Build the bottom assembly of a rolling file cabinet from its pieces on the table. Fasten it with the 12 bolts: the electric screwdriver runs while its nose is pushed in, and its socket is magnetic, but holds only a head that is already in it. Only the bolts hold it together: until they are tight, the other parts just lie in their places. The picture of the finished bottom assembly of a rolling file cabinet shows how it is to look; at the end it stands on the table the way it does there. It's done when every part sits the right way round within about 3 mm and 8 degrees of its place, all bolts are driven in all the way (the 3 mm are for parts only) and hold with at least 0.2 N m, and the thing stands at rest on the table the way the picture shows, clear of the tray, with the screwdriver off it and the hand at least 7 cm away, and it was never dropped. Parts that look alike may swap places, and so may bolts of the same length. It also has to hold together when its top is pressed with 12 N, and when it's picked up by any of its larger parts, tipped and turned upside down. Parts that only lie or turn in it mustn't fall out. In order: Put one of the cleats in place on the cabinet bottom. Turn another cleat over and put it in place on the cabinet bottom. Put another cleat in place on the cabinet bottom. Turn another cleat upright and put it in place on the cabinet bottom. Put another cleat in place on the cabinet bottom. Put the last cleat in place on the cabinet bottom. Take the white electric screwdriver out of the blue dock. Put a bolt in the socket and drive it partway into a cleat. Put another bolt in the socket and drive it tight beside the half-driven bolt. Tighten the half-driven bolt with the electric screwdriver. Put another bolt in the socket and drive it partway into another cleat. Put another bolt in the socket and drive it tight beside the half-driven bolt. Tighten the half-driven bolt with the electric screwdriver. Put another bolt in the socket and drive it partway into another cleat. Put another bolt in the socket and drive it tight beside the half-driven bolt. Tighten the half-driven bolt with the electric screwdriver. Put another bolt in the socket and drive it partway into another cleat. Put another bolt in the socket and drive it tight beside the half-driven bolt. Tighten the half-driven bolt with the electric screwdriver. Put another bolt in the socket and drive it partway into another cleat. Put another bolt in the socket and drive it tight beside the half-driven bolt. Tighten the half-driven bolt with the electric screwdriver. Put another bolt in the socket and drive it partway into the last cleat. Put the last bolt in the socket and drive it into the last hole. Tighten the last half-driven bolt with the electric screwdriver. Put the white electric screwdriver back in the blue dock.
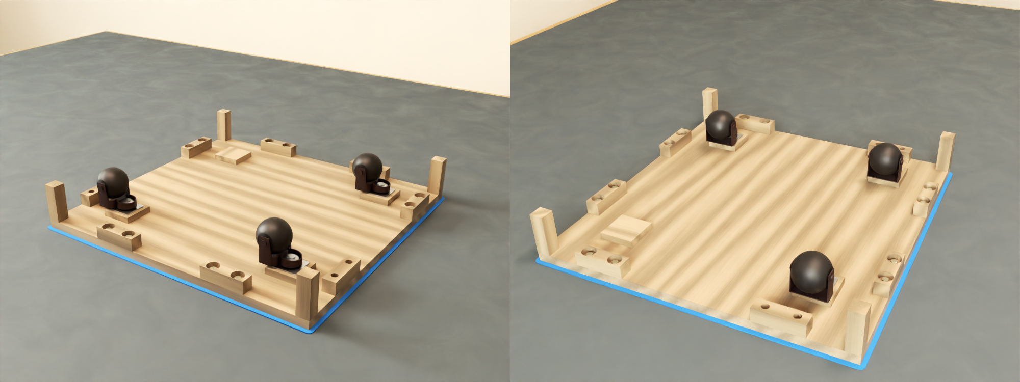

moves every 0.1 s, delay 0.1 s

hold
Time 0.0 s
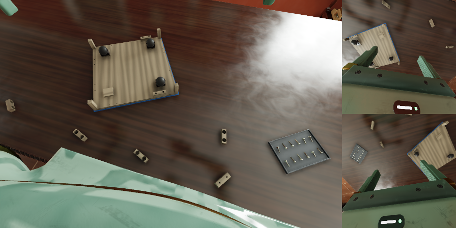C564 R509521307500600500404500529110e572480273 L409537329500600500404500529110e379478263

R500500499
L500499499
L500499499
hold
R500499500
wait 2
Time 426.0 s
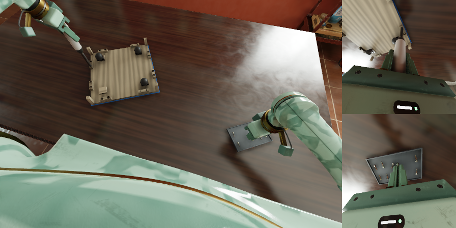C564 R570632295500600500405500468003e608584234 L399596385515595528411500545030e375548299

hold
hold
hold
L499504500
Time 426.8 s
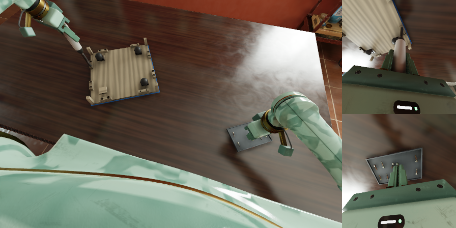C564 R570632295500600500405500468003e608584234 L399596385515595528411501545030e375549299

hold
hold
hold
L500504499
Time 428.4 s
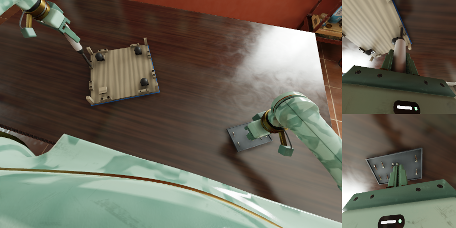C564 R570632295500600500405500468003e608584234 L399597385515595528411501545030e375549299

hold
L500504500
hold
hold
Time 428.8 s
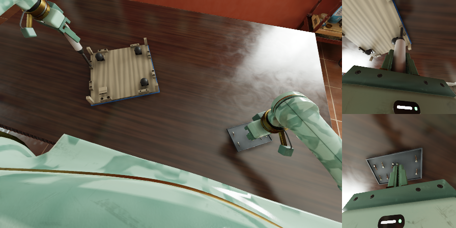C564 R570632295500600500405500468003e608584234 L399597385514595528410501544030e376549299

hold
hold
hold
hold
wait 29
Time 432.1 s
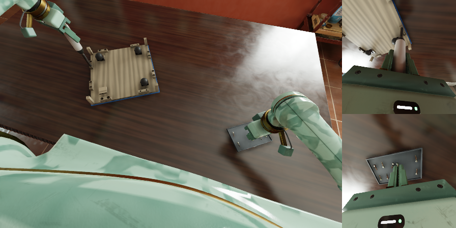C564 R570632295500600500405500468003e608584234 L399597385514595528411500545030e376549299

hold
hold
hold
hold
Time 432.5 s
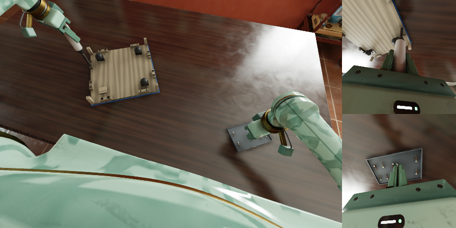C564 R570632295500600500405500468003e608584234 L399597385514595528411500545030e376549299

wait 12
R498497501500501501500 L499500500
R494490503499504503500 L499492500
R486484507498509508500 L503483498
R475480512496516515500 L510475494
R466480516494522520500 L521474487
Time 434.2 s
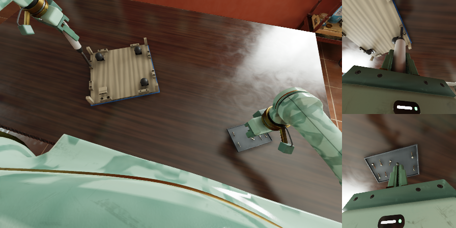C564 R567629296495600499403495474003e608583235 L400594384514595527411501545030e376548299

R461482520491526522500e488504519 L533478480500499500500
R458484521489527523500 L541482475
R456486519487526523500 L545483473
R456487518484524523500 L547482473499499499500
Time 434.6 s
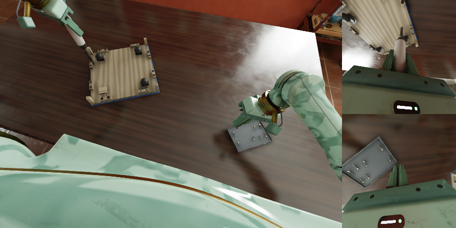C564 R552621304464593494407465512003e604584244 L412585377513595528410499544030e374544297

R457488521482523523500e478510517 L547481473
R457488522480522523500 L545482474500499499500
R456488521478521522500 L545482476500499500500
R456486520477519521500e473509516 L546482476500499500500
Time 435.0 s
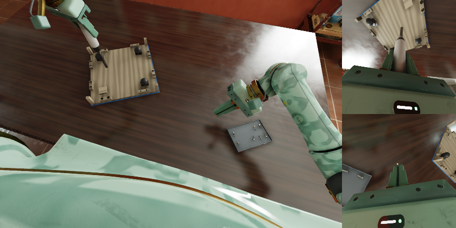C564 R533616313433573489434446552003e595587252 L431577366513595528410500543030e375543300

R455485519475517521500 L546483475
R454485518473515521500 L545484473499499499500
R453485517472512521500 L545483473
R453485516472510521500 L545482473500499499500
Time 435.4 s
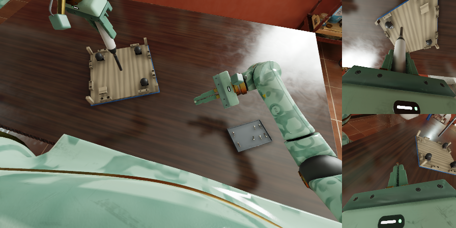C564 R515609322411544486466457584003e584590260 L450571355512595528409500541030e383543309

R455486516472508519500 L545482474500499500500
R460488514475505517500 L544482474500499500500e535486526
R470491511481503513500 L545481475500499500500
R480495507487502508500 L545481476500499499500
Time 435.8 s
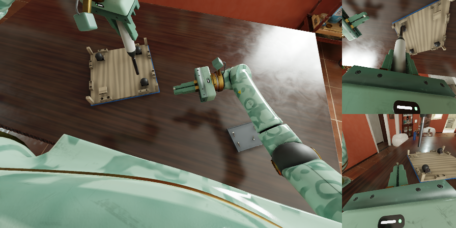C564 R496604329402511485484488598003e569590267 L469564345512595528408500540030e396538320

R490498504493501505500 L543482478500499499500
R495499502497501503500 L536485481
L525489487
R499499499 L514493491500500500500e516494505
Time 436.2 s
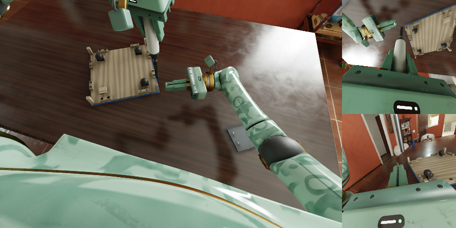C564 R490602332401500486486499599003e562589270 L486557336511595529407500538030e412528328

R499499499500500499500 L508495494
R500500499 L506497496
hold
hold
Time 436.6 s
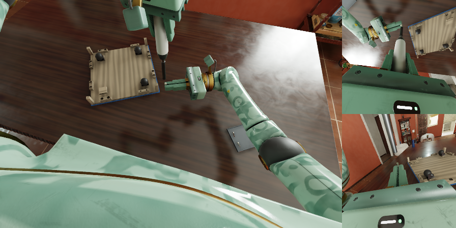C564 R490602332401501487487500599003e563589270 L491555333511595528407500538030e417526329

hold
hold
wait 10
L501504499
L502510499
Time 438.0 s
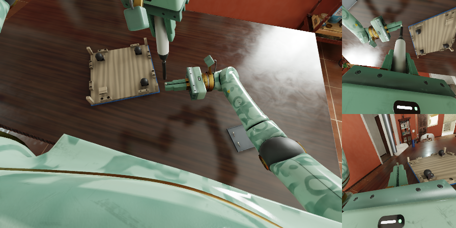C564 R490602332401501486486500599003e563589270 L491555333511595528407500538030e417526329

L501512500
L500510500
L500507500
L500506499
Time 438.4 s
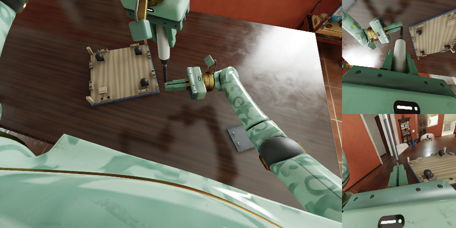C564 R490602332401501486486500599003e563589269 L491560333511595529407500538030e417529330

L500504499
L500503498
R499498500500500501509 L500505498
L500506499
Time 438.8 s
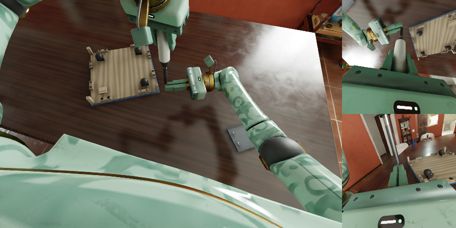C564 R490603332401501486486500599003e563589270 L492562333512595529407500538030e417531330

L500505499
L500504500
R500497499 L500503499
L499503499
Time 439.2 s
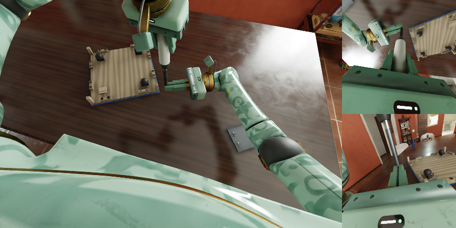C564 R490603332401501487487500599002e563589270 L492564333511595529407500538030e417532330

L499502498
L500501499
L501499499
L501497500
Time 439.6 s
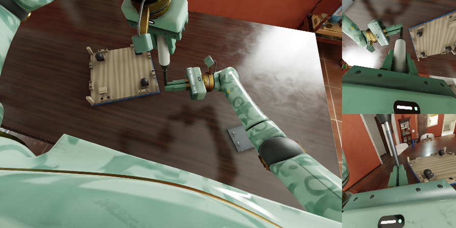C564 R490603332401500487487500599003e563589269 L491564333512595529407500538030e417532330

L500497500
hold
hold
hold
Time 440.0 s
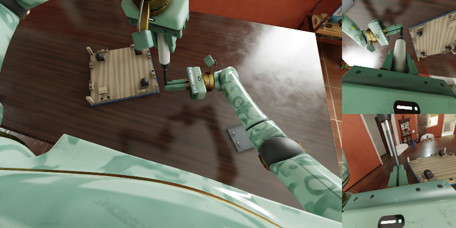C564 R490602332401500487487500599003e563589270 L492563333511595528407500538030e417531330

hold
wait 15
R500499499500500500517
hold
hold
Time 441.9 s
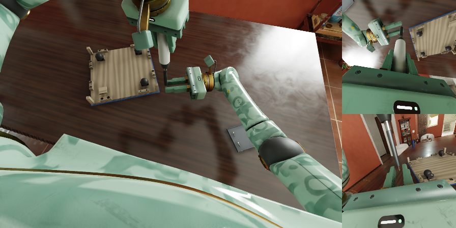C564 R490602332401500487487500599020e563589270 L492563333511595528407500538030e417531330

R506502501 L500493499
R515504502 L500485500
R525506500506499496500 L490487503e491496497
R532508496513499492500e520502493 L476496507
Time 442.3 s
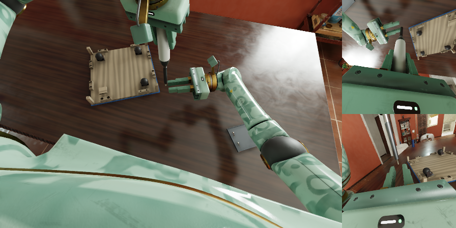C564 R494604332401501486486499599020e564589270 L491560333511595528407500538030e417529330

R537510491520498488500 L463506509500501500500
R541514487526496484497 L458512509
R543513484530493481509 L458513509500501500500
R543513481530491480500 L457515509
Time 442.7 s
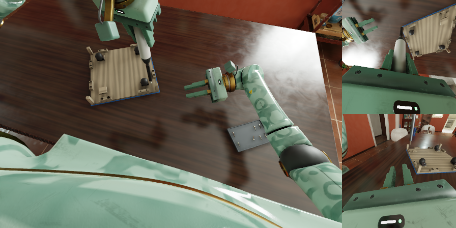C564 R511608328404525487480471593020e575590265 L476563337512595528408500539030e404534324

R542511481529488480500 L456515509500501500500e460517471
R541510482528486480500 L456514509
R541510481527483480500 L456513509500501501500
R541511481526481480497e521495483 L455513508500501501500
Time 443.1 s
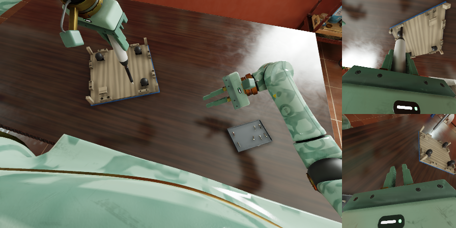C564 R528613320419557489453445569019e589588257 L458570342513595528409501541030e386541312

R540512481524479480500 L455512508
R540513482522478479500 L455511510500501500500
R540514481520477479497 L456512511
R539514480518475478500e514497482 L457513511500501501500
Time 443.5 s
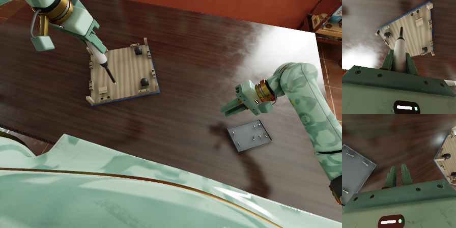C564 R546618313443582493421447530013e598586250 L439576346514595527409501542029e372539296

R539514480515474478497 L456513511500501501500
R539514481513473478500 L455512511500501500500
R538514481511473478497 L456511510500501500500
R535514481509474479500e507501481 L460510508500501501500
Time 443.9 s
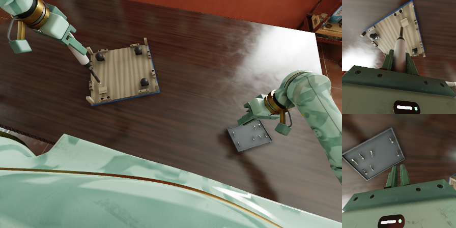C564 R562624304474596497405473486003e604585242 L420582351514595527410501543030e365530283

R528512483505478482506 L470507506
R521508487503484487500 L480505504
R513504492501490492500 L488502502
R508502495500494495500 L492500501500501500500
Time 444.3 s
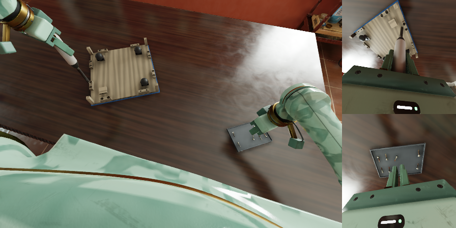C564 R573629298497600500409497458007e607585235 L408585354514595527410501544030e363525278

R504501498 L496499500
R501500499500499499500
hold
hold
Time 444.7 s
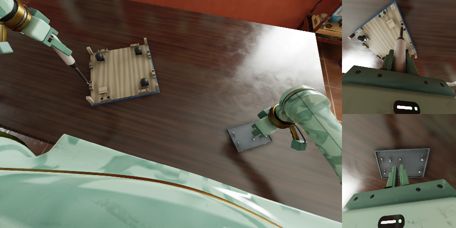C564 R575629297500600500411500454007e608584234 L407585354514595527411501545030e363524277

hold
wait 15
R504499500500501500500
R510499501500503500500
R517499503501505500500
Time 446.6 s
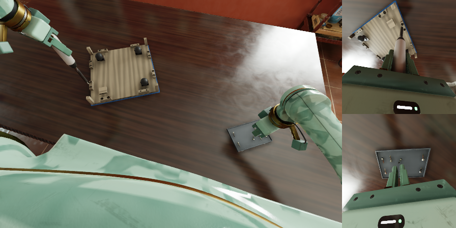C564 R576629297500600500411500455007e608584234 L407585354514595527411501545030e363524277

R522500504501506500500
R521500503500505500500
R516500501500504500500e502499496
R510500500
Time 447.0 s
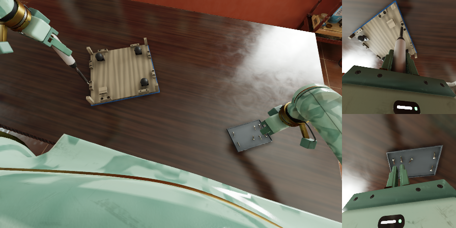C564 R584629299500600501407500462007e610582232 L407585354514595527411501545030e363524277

R504500500500501500500
hold
hold
hold
hold
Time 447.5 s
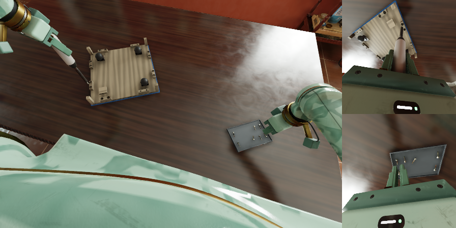C564 R585629299500600501407500463007e610582231 L407585354514595527411501545030e363524277

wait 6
R501502499500501500500
R502509499500505500500
R502514499500507500500
R502512499500505500500
R501507500500503500500
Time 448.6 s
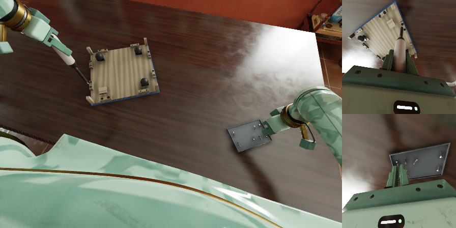C564 R586632299500600500405500469007e609584231 L407585354514595527411501545030e363524277

R501505500
R500504499
R500503499
R500503500
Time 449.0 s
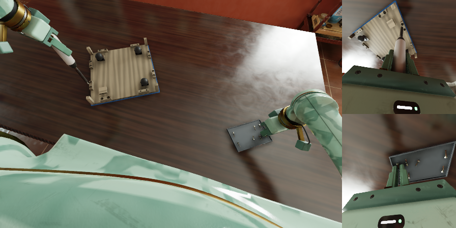C564 R586635299500600500404500471007e608585230 L407585354514595527411501545030e363524277

hold
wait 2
R499503499
hold
hold
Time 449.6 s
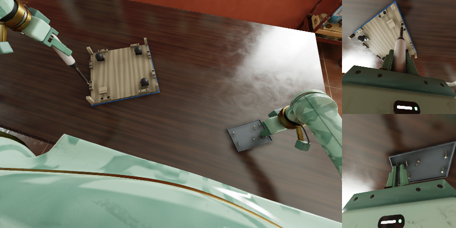C564 R586635299501600500404501472008e608585230 L407585354514595527411501545030e363524277

hold
R499499499500501501500
R498491499500502501500
R494484498500507501500
R487480496500518500500
R482484495500526500500e501497505
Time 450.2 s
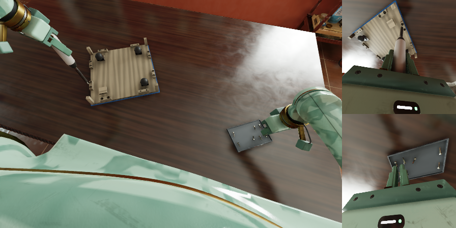C564 R584631299500600501402500480007e609583231 L407585354514595527411501545030e363524277

R481492494500529500500
R482499494500525501500
R487500495500518501500
R492500497500511500500
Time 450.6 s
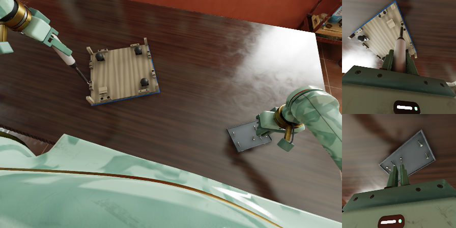C564 R577628296500600501402500517007e610583232 L407585354514595527411501545030e363524277

hold
hold
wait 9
R499500499
R499505500
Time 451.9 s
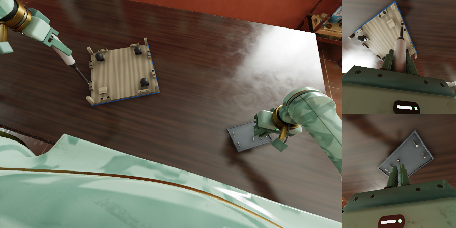C564 R576628296500600501403500524007e609583232 L407585354514595527411501545030e363524277

R499513500499500501500
R500516500
R500514500
R501510500e493508497
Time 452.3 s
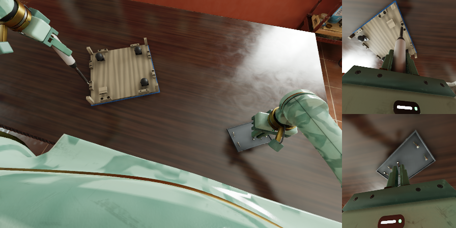C564 R575633296499600500403499524007e608585232 L407585354514595527411501545030e363524277

R500507500
R500505500
hold
hold
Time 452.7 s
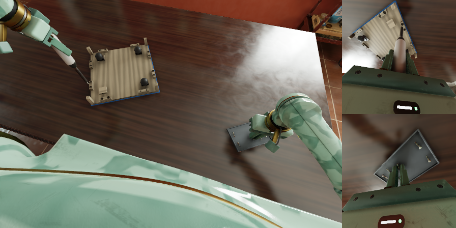C564 R575636296499600500403499524007e605587231 L407585354514595527411501545030e363524277

hold
R500500500500500500497
hold
hold
R500500500500500500497
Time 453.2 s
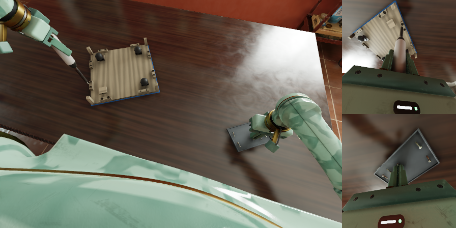C564 R575636297499600500403499524002e605587231 L407585354514595527411501545030e363524277

hold
hold
R500500499500500500504
hold
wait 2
